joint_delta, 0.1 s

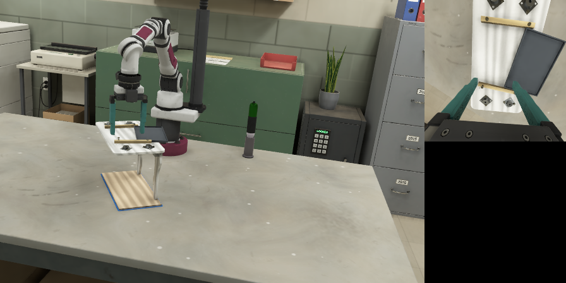R joints 0 37 68 -26 90 -61, 484 2 225, 0 0 -100, -57 82 0, 80. Camera 1778 473 669, -94 -15 -32, -19 98 9

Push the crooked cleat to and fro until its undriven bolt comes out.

R500503511507482507500
